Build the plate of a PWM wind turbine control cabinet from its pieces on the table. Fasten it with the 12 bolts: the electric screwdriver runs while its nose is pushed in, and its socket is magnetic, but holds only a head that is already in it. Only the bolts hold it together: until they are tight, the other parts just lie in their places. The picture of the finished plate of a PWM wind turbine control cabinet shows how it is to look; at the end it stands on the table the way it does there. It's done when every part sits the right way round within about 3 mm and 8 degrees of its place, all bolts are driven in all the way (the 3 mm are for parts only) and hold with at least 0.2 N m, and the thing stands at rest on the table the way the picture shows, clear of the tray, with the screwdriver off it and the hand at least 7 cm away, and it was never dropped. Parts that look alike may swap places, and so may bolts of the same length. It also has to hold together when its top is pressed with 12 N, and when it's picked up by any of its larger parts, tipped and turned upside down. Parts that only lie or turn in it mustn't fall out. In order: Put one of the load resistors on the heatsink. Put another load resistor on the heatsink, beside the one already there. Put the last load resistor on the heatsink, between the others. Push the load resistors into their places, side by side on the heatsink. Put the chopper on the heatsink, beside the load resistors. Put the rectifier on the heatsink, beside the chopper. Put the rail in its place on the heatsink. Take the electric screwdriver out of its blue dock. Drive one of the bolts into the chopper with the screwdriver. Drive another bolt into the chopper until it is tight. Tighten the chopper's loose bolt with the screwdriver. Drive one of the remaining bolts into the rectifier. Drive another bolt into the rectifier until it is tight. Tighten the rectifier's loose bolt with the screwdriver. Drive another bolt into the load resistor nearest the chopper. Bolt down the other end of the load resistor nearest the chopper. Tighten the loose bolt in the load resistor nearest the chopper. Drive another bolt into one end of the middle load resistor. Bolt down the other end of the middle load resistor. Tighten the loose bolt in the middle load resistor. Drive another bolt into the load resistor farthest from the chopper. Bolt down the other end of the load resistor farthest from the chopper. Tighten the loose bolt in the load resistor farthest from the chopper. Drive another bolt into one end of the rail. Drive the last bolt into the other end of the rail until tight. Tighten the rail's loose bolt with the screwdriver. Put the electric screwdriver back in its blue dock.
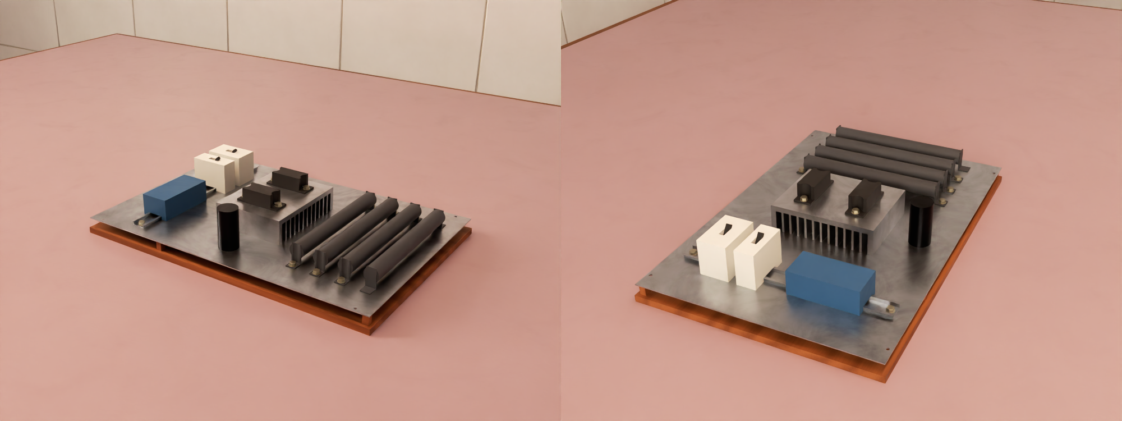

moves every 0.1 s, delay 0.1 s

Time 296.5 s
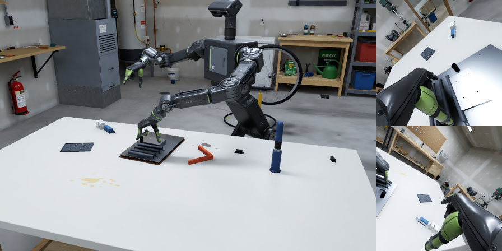C521 R417616708478594474438466430072t515488623i515606623m506543575r490540566l479539559e457601809 L447661618500600501596501472070t515512623i516398625m506457575r490460566l478461560e544597610

L501506501500507500500
hold
hold
hold
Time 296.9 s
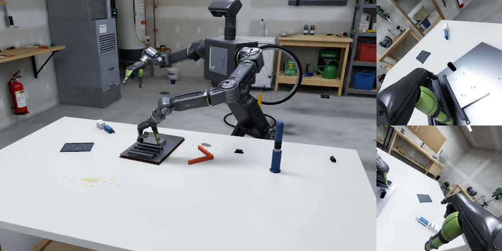C521 R417616708478594474438466430072t515488623i515606623m506543575r490540566l479539559e457601809 L447664619499600501593501464070t515512623i516398625m506457575r490460566l478461560e543599612

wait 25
L502503501
L502510501500499499500
L502514500
L501511500
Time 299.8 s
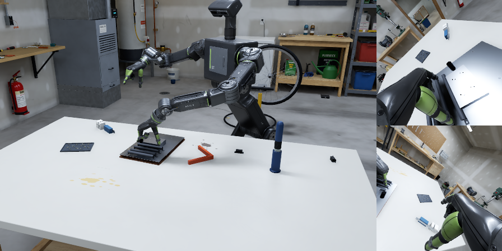C521 R417616708478594474438466430072t515488623i515606623m506543575r490540566l479539559e457601809 L447666619500600501594500465070t515512623i516397625m506457575r490460566l478461560e542600613

L501507500
L501505500
L502503500
L501501499
